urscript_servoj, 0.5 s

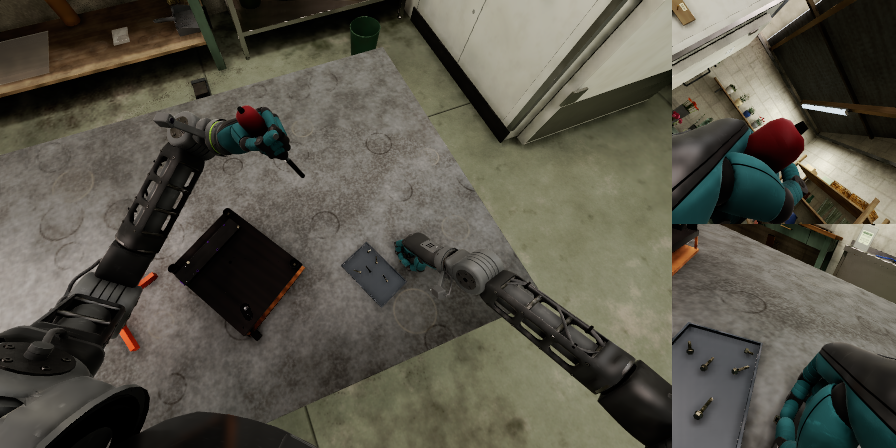R joints 54 45 -92 98 72 -28 3, 450 -68 -5, -17 17 -97, 62 79 3, 0, tips 18 41 106, 19 53 108, 6 45 64, -10 43 57. L joints 4 34 3 105 141 -74 5, 412 206 369, -52 -84 17, -83 46 -31, 0, tips 35 -62 103, 20 -36 70, 5 -35 69, -9 -32 64. Torso joints 359. Base. Camera 211 22 737, 33 14 -93, 40 -92 0
servoj([0.9508, 0.7801, -1.6019, 1.7078, 1.2641, -0.4894, 0.0557]) # right
rq_move(255) # right
set_thumb([0.018, 0.041, 0.106]) # right
set_index([0.019, 0.053, 0.108]) # right
set_middle([0.006, 0.045, 0.064]) # right
set_ring([-0.010, 0.043, 0.057]) # right
servoj([0.0613, 0.5937, 0.0559, 1.8369, 2.4542, -1.2885, 0.0880]) # left
rq_move(255) # left
set_thumb([0.035, -0.062, 0.103]) # left
set_index([0.020, -0.036, 0.070]) # left
set_middle([0.005, -0.035, 0.069]) # left
set_ring([-0.009, -0.032, 0.064]) # left
set_torso([0.359])
set_base([0.000, 0.000, 0.0000])

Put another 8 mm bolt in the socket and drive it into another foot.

servoj([0.9647, 0.7972, -1.5904, 1.7418, 1.2592, -0.5123, 0.0756]) # right
set_thumb([0.018, 0.046, 0.103]) # right
set_index([0.020, 0.049, 0.104]) # right
set_middle([0.006, 0.045, 0.063]) # right
set_ring([-0.010, 0.044, 0.056]) # right
servoj([0.0637, 0.5962, 0.0560, 1.8373, 2.4524, -1.2894, 0.0870]) # left
set_thumb([0.035, -0.064, 0.103]) # left
set_index([0.022, -0.046, 0.057]) # left
set_middle([0.005, -0.043, 0.058]) # left
set_ring([-0.009, -0.041, 0.055]) # left
set_base([0.000, 0.000, 0.0004])
